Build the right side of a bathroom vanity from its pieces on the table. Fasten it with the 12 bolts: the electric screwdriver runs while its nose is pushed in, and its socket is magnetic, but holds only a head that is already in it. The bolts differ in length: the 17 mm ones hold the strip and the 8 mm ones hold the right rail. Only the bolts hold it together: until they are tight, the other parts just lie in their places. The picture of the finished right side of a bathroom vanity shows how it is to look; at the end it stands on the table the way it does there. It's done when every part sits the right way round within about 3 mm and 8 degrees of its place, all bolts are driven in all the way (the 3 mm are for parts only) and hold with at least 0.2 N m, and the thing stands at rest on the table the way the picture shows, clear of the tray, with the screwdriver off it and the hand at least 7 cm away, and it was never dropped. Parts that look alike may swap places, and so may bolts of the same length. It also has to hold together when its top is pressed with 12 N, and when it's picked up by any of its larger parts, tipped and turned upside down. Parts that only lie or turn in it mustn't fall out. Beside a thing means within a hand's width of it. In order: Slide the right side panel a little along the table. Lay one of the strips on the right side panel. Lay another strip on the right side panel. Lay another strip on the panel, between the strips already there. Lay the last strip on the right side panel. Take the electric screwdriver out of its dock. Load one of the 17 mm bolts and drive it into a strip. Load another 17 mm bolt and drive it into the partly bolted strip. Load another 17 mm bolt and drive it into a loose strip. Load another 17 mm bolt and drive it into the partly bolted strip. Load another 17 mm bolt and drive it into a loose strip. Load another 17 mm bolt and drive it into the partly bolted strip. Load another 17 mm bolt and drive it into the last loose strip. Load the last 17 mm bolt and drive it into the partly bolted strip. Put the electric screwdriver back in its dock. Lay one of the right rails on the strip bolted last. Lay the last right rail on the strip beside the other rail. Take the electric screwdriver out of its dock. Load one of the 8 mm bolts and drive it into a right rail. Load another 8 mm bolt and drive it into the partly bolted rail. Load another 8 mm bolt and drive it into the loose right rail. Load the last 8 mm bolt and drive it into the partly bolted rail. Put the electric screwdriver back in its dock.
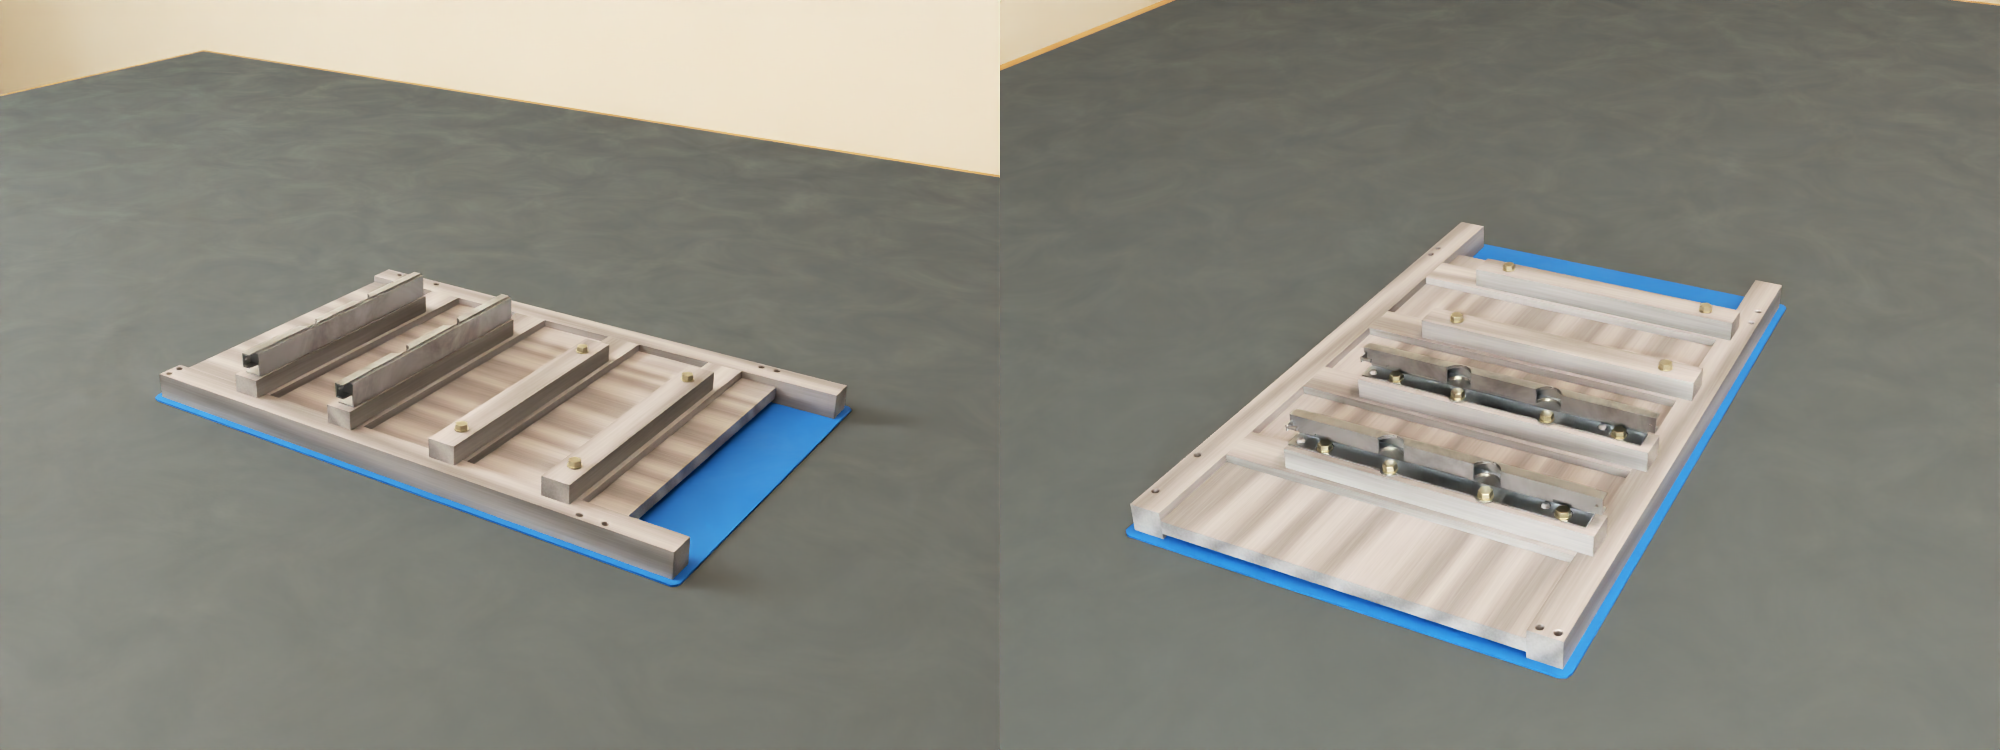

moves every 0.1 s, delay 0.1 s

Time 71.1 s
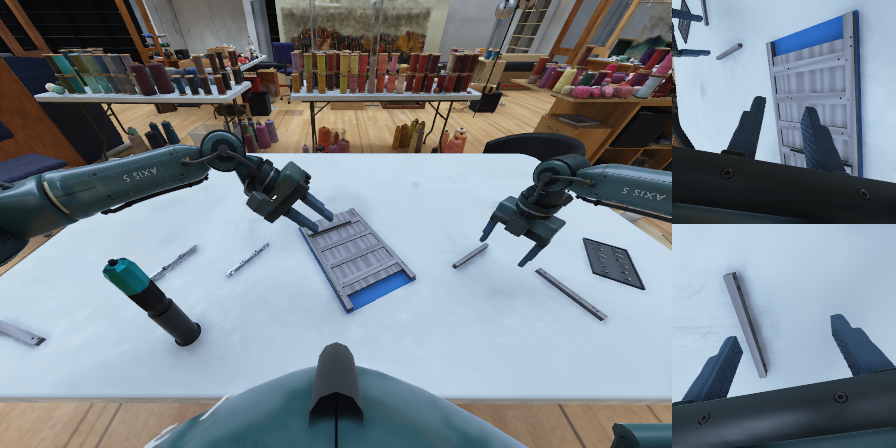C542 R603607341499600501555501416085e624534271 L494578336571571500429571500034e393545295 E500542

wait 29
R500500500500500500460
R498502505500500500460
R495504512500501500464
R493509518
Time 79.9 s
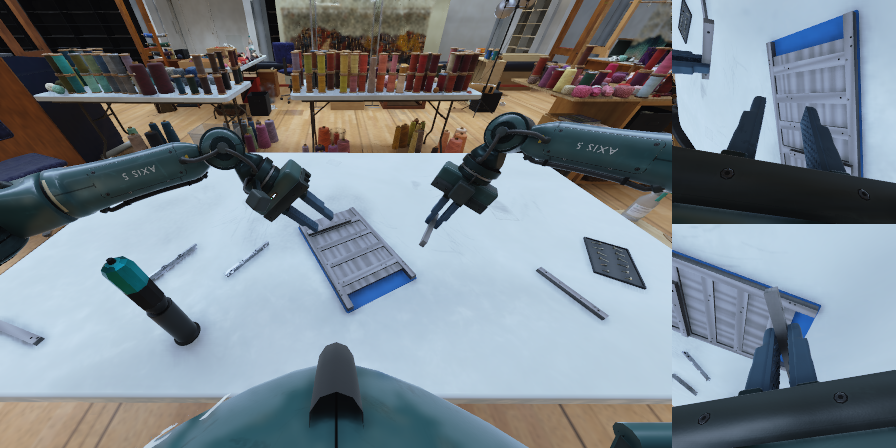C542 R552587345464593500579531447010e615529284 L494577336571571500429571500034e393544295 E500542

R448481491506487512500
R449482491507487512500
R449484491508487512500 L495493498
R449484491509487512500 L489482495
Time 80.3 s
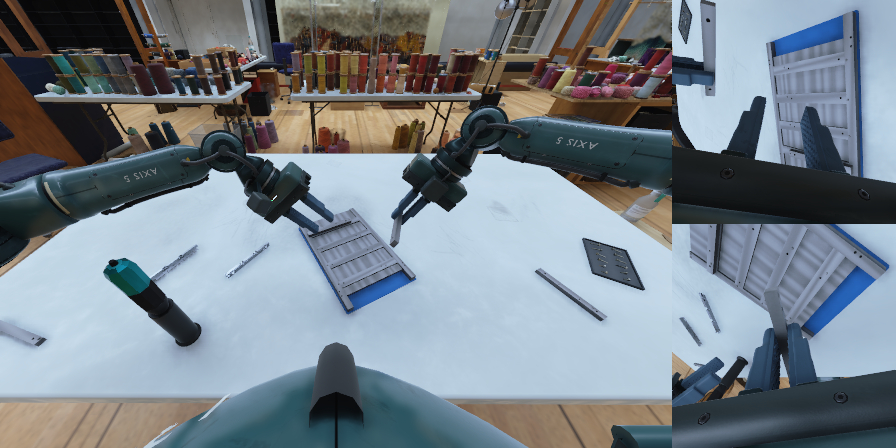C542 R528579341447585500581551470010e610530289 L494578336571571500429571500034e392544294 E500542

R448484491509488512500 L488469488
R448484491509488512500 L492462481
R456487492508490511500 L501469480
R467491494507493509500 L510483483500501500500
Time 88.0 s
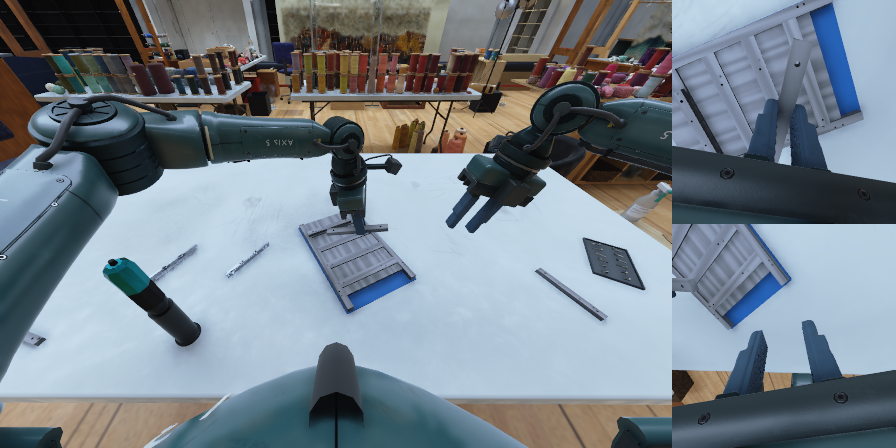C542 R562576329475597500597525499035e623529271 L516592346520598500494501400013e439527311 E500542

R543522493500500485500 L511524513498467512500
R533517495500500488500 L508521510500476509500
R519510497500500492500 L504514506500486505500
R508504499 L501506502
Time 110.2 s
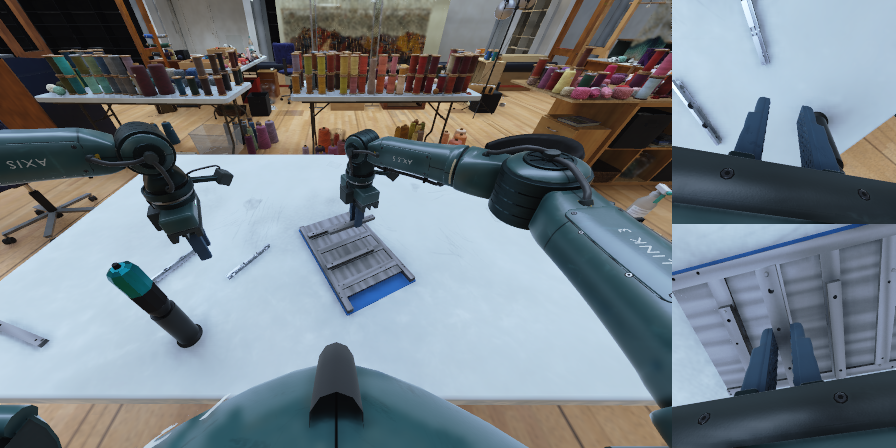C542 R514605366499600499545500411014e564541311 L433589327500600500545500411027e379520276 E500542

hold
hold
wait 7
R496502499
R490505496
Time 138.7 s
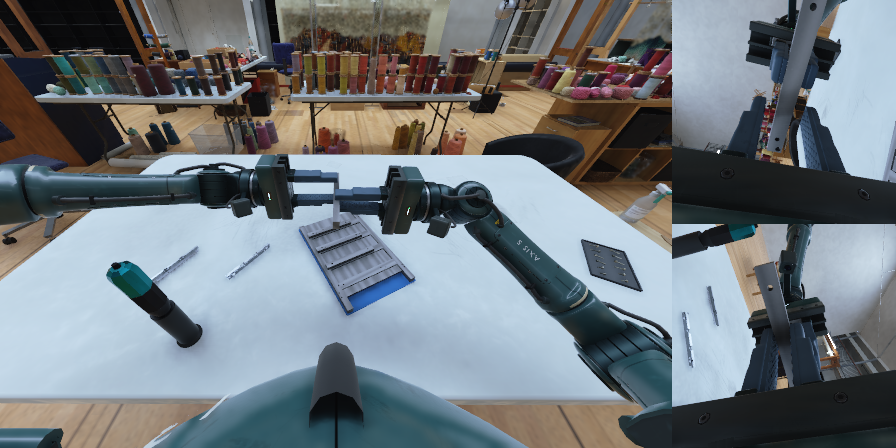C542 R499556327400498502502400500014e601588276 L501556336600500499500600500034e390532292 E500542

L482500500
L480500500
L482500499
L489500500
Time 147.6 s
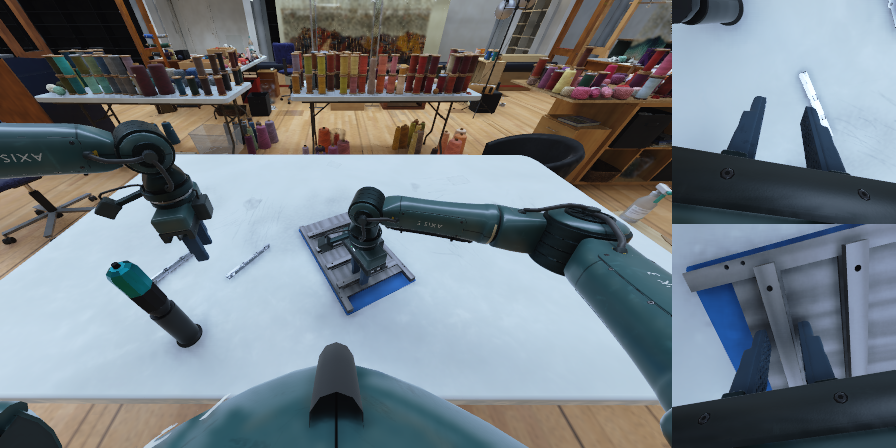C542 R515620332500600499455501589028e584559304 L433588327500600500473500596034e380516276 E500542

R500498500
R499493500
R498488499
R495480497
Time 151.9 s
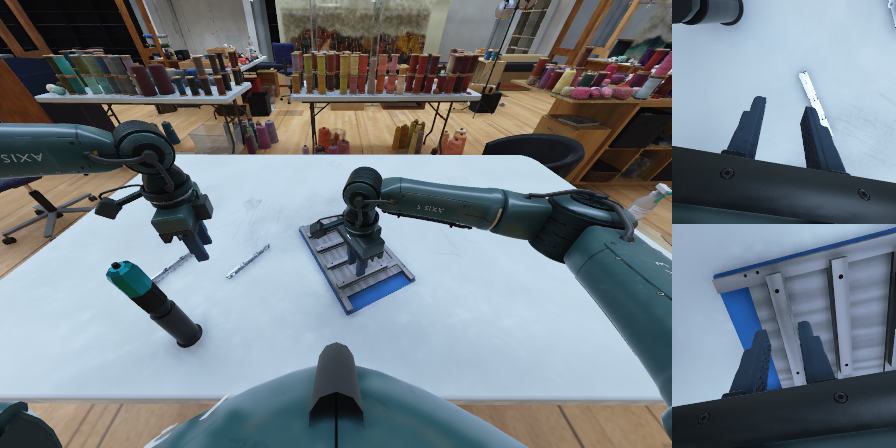C542 R512609331500600499455501589028e582554306 L433589327500600500473500596034e380516276 E500542

R514476499 L498491494500528500500
R526472498 L497488492500540500500
R537474497 L496486490500547500500
R544478497 L496485490500550500500e493501489
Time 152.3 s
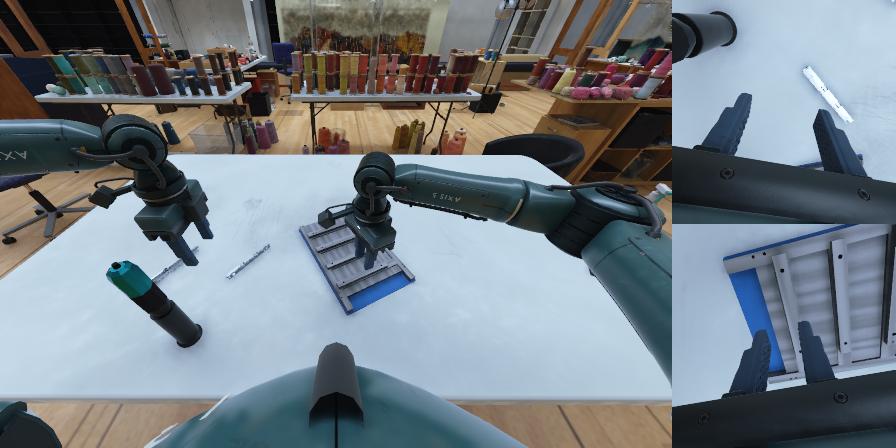C542 R518601330500600499455501589028e588550304 L432585325500600500510500600062e379517273 E500542

R546483496500500500500 L496485490500550500500
R546487496 L496486490500550500500
R546490497 L495486489500549500500
R547491497 L495486489500549500500e495501490
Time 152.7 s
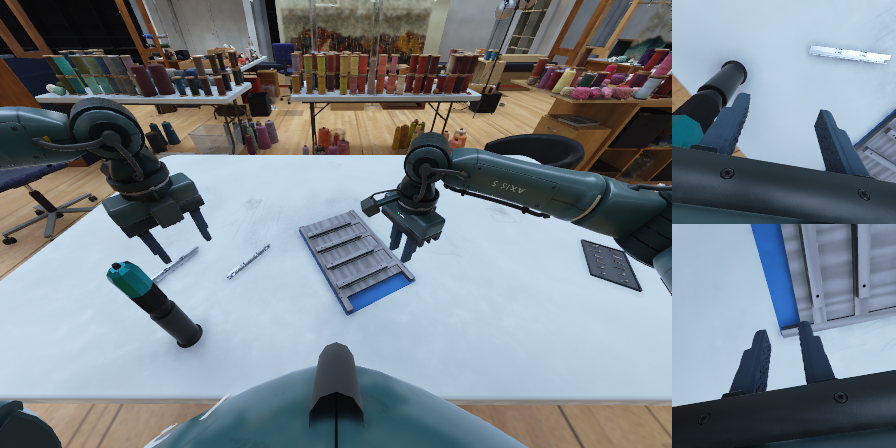C542 R536593328500600499455500589028e603546295 L430579321501600500573499568062e376519269 E500542

R548492496 L496486489500550500500
R549494496 L497486489500550500500
R545495496 L496487489500549501500
R535496497 L496486490500550501500
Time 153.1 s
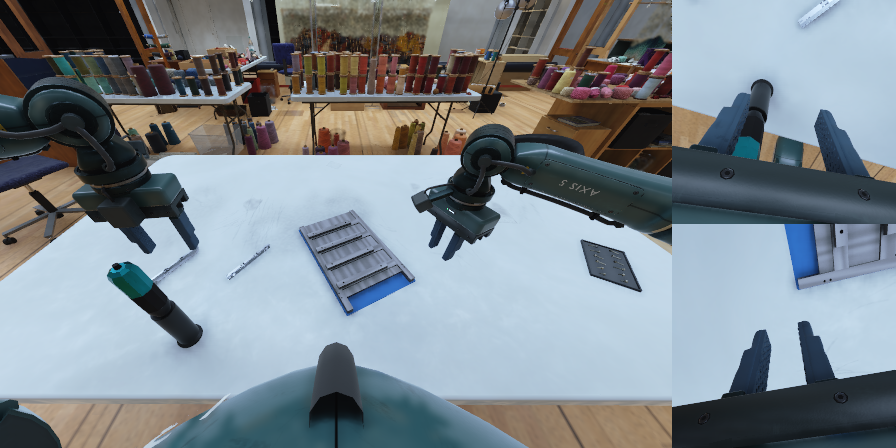C542 R557590327500600499455500589028e617545282 L428573316501600500600499502062e373520264 E500542

R523498498 L496486490499550500500e497501492
R511500500500500499500 L496487490499550500500
L496487490500549500500
L496487490500550500500
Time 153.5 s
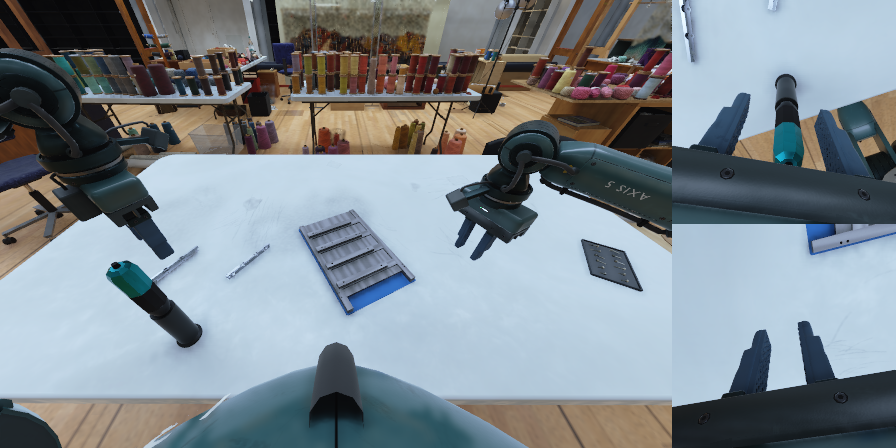C542 R567588326500600499455500589028e622544275 L426567312500600500576500435062e371521261 E500542

L496487490500550500500e497501492
L496487490500550500500
L496487489500550500500
L496488489499550500500
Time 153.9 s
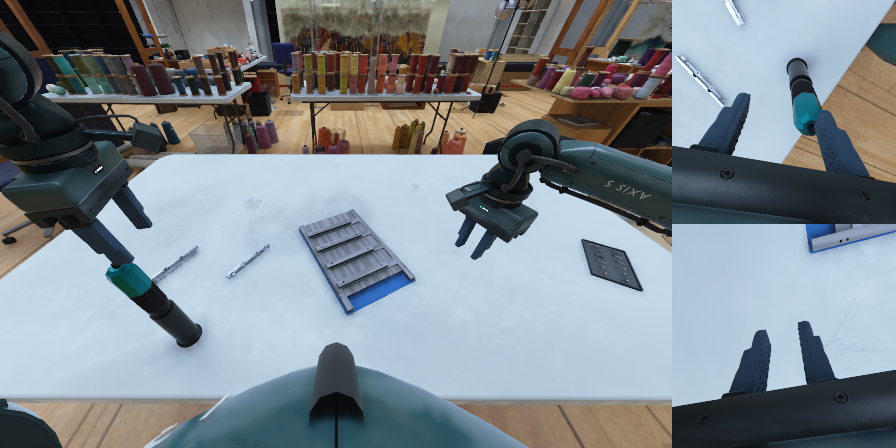C542 R568588326500600500455501589028e622544275 L425561307500600500514500401062e370522258 E500542

L496489490500550501500
L496490490500550500500e498501494
L496492490500546500500
L497497493500536500500
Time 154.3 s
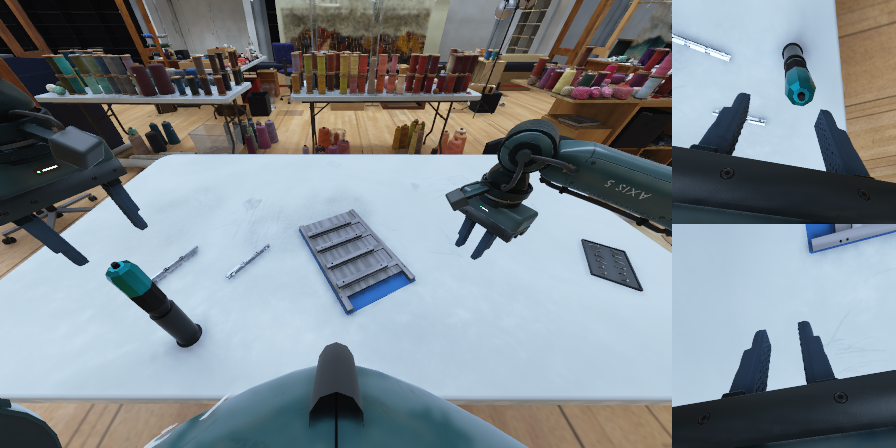C542 R567588326500600500455501589028e622544275 L423557303500600500445500417062e369524255 E500542

L499501495499524500500
L500501498499512500500
L500500499
hold
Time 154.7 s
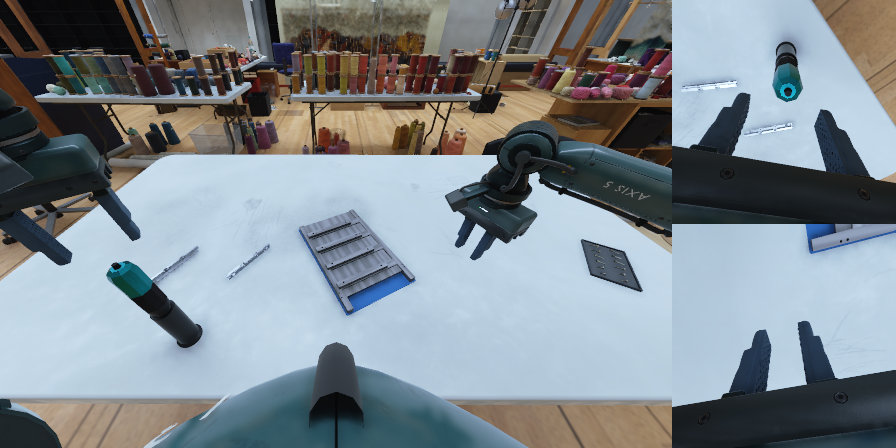C542 R567589326500600499455501589028e622544275 L422556301500600500417500443062e368525254 E500542

hold
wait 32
L500502500500501500488
L500508498500508500500
L501517496500516500500
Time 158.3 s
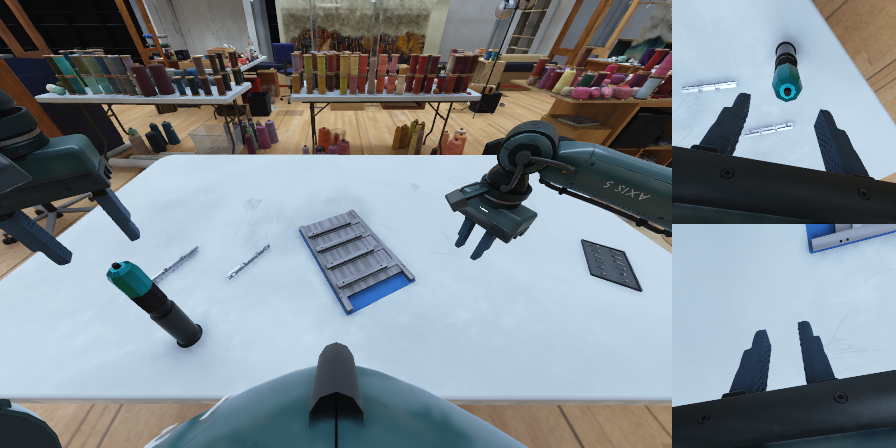C542 R567589326500600500455501589028e622544275 L422556301500600500417500444057e368525254 E500542

L501529496500517500500
L500538497500513500500
L500542499500508500500
L500541499501504500500
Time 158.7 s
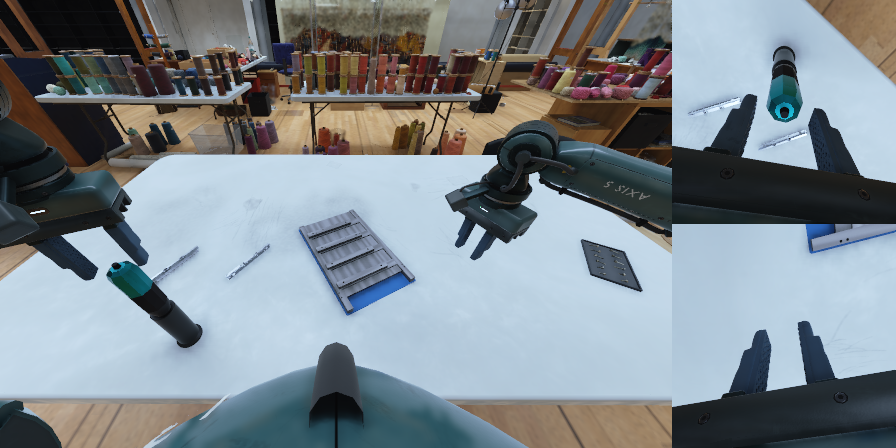C542 R567589326500600500455501589028e622544275 L423568299500600500407500463050e367530252 E500542

L500533499501502500500
L500523499500501500500
L500512500
hold
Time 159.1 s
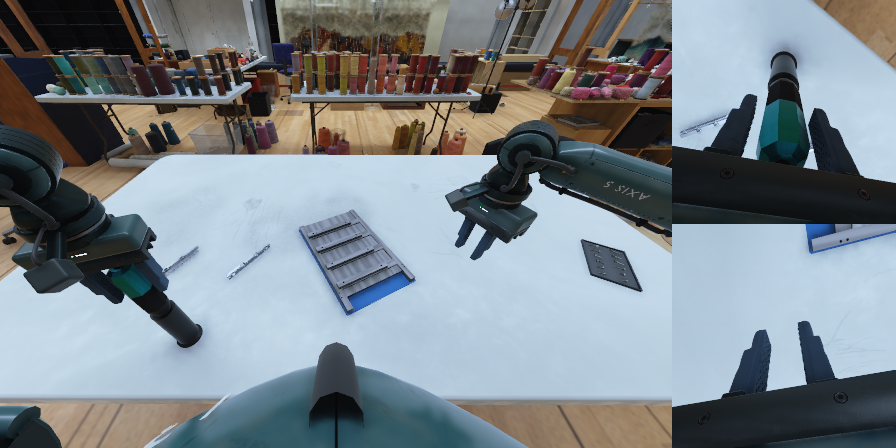C542 R568589326500600500455501589028e622544275 L423582299500600500406500467050e366534250 E500542

hold
hold
L500500500500500500460
L500500500500500500460
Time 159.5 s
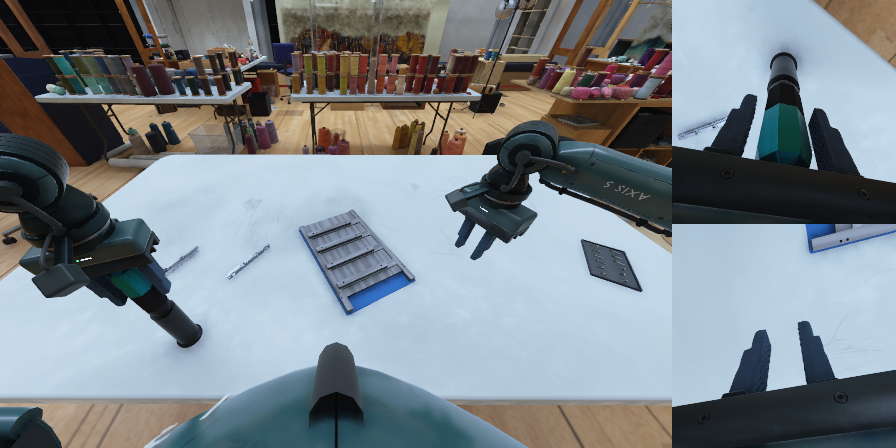C542 R568589326500600500455501589028e622544275 L423583299500600500406500467049e366535250 E500542

L500500500500500500460
L500500500500500500465
L500500500
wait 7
L500498500
L500495500
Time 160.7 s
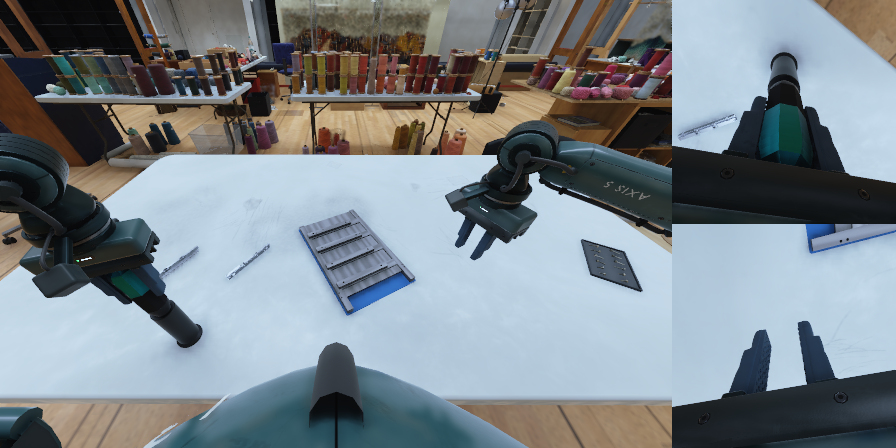C542 R567589326500600500455501589028e622544275 L423583299500600500406500467034e366535250 E500542

L500487500
L501476500
L501466500e502488503
L500459500
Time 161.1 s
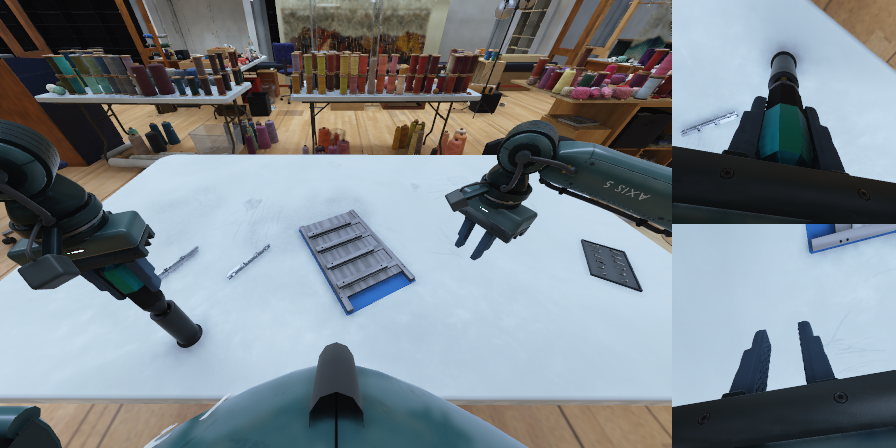C542 R568589326500600499455501589028e622544275 L423578299500600500406500467034e366534251 E500542

L500456500
L500459500
L503463502
L509469505500499500500
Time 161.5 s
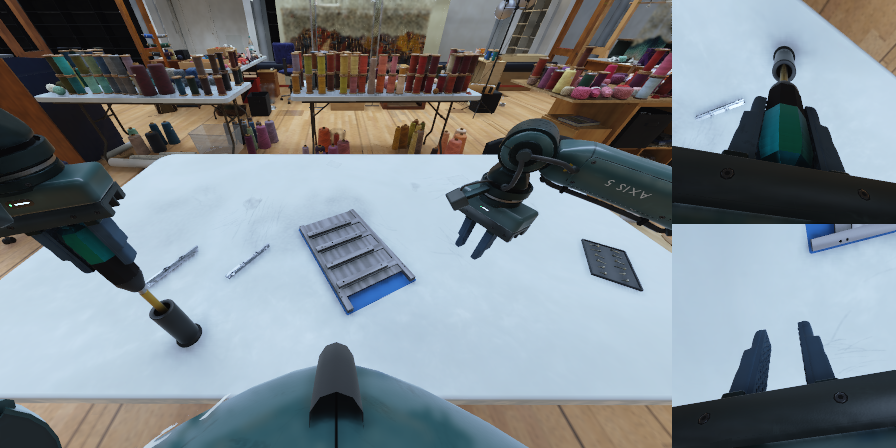C542 R568588326500600500455501589028e622544275 L423560299500600500406500467034e368527253 E500542

L519476511500497500500
L531483518500495500500e517471528
L540489523500495500500
L544494526500494500500
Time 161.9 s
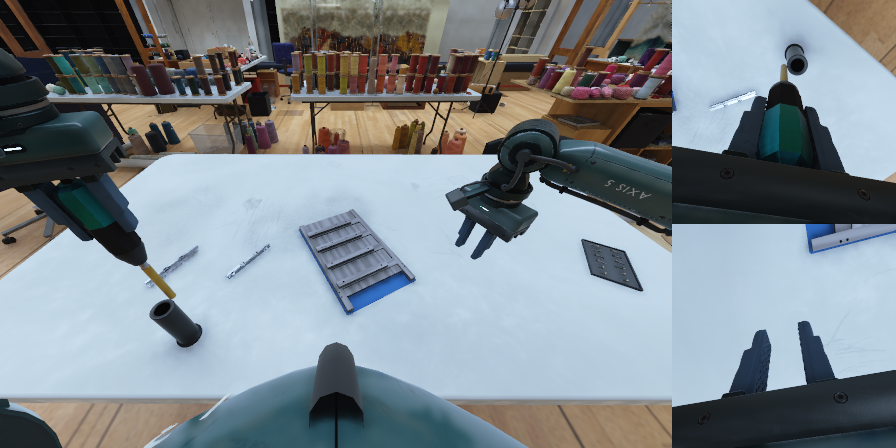C542 R568588326501600500455501589028e622544275 L430550303500600500407500463034e373518261 E500542

L545498526500494500500e531476535
L545500526501494500500
L545502526501494499500
L545504526501494499500e536486531
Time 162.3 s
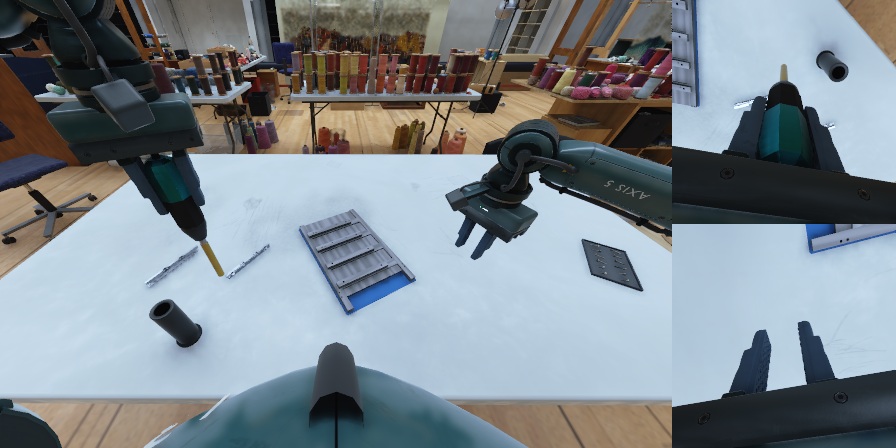C542 R567588326501600499455501589028e622544275 L449548314499600499411499455034e386507276 E500542

L544506525500494500500
L544506525500494500500
L540506523501494499500
L532505518501495499500e530496517
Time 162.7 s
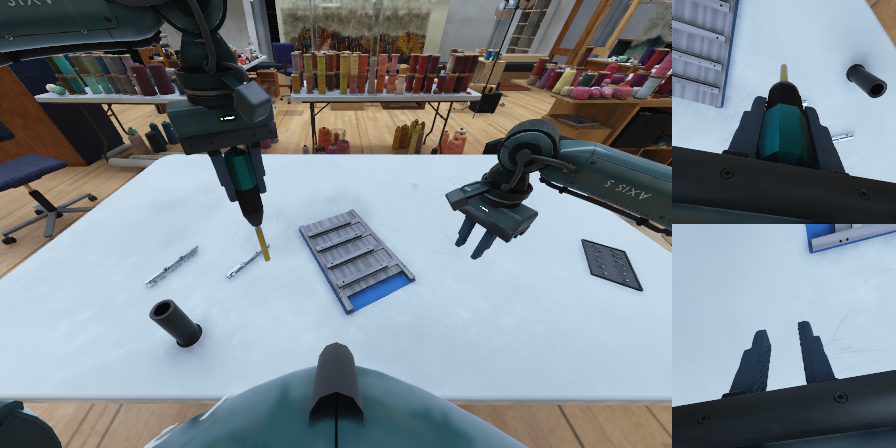C542 R567588326501600500455501589028e622544275 L468551324499600499415499448034e402503289 E500542

L521503512
L509501506
L502500502
hold
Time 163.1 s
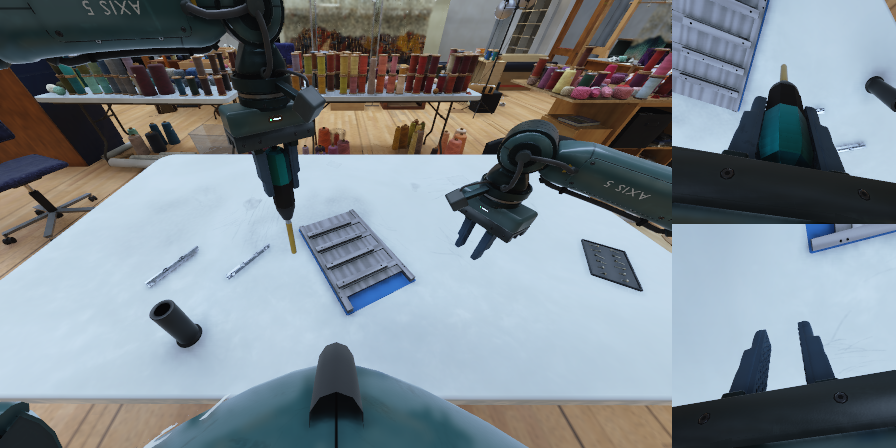C542 R567588326500600499455501589028e622544275 L477553330500600500417500444034e411502295 E500542

hold
hold
B500499500
B501496500
B501492500
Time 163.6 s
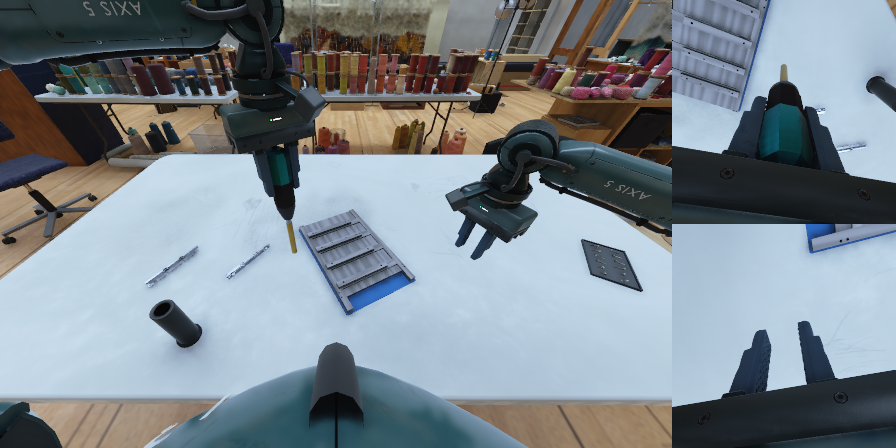C542 R568588326501600500455501589028e622544275 L478553330500600500417500444034e411502295 E500542

R501500500 B502487500
B502482500
B503478500
B504474500
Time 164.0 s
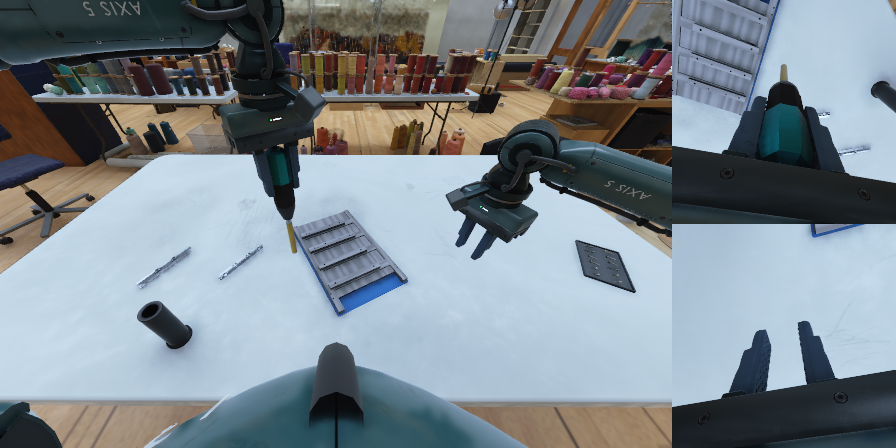C542 R568588326501600499455501589028e621544275 L478553330500600500417500444034e410502294 E500542

B505471500
B505468500
B505466500
B505464500
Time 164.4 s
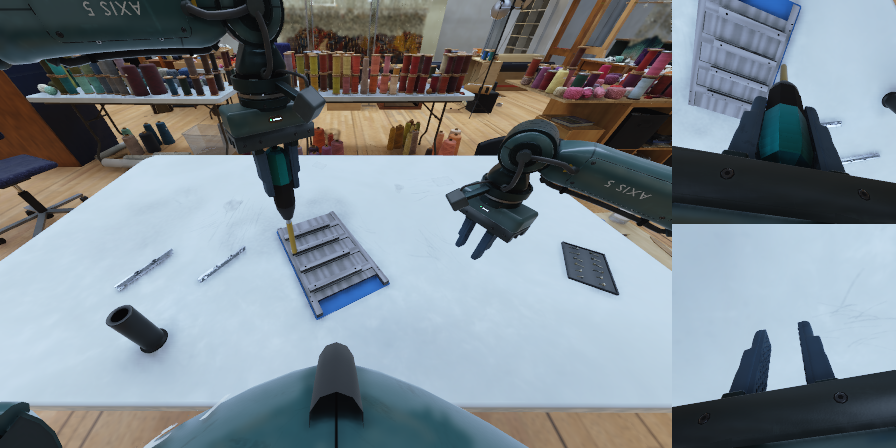C542 R568588326501600499455501589028e620544275 L478553330500600500417500444034e409502294 E500542

B506463501
B506461501
B506461500
B505461500
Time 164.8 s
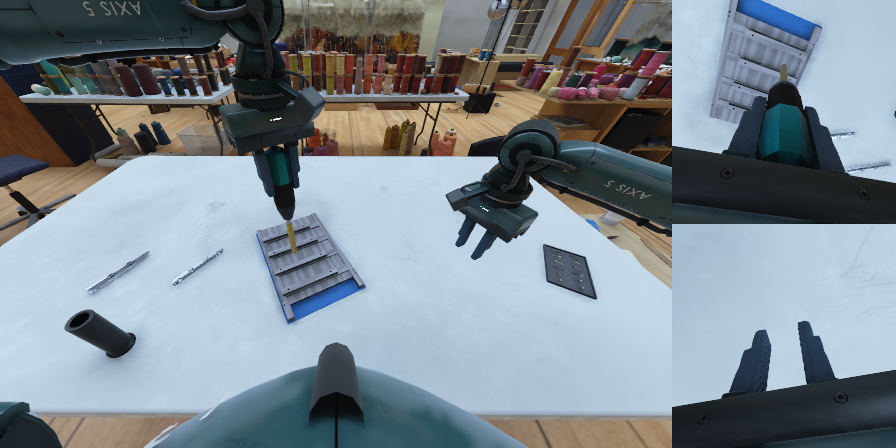C542 R568588326500600499455501589028e620544275 L478553330500600500417500444034e409502294 E500542

B505463500
B505465500
B505467500
B505469500
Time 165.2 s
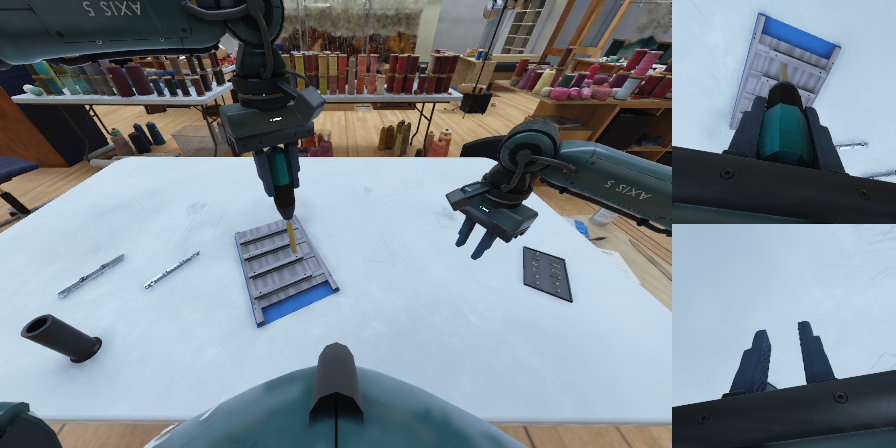C542 R568588326500600499455501589028e620544275 L478553330500600500417500444034e409502294 E500542

B504472500
B504476500
B503480500
B502484500
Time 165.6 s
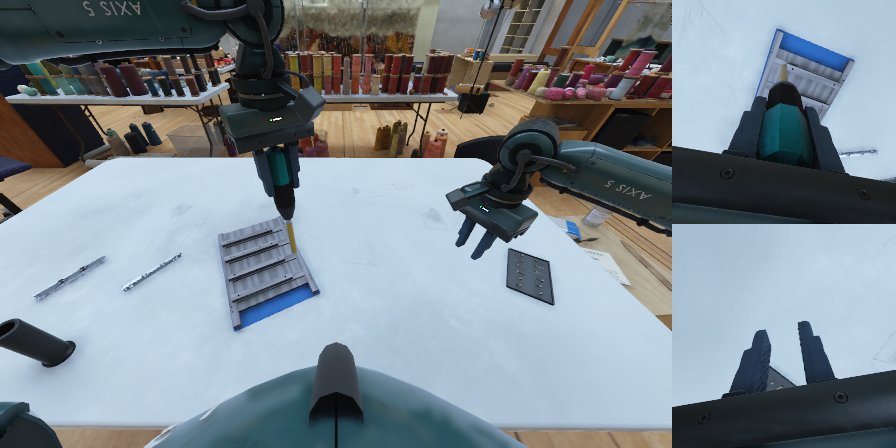C542 R568588326500600500455501589028e621544275 L478553330500600500417500444034e410502294 E500542

B502488500
B501493500
hold
hold
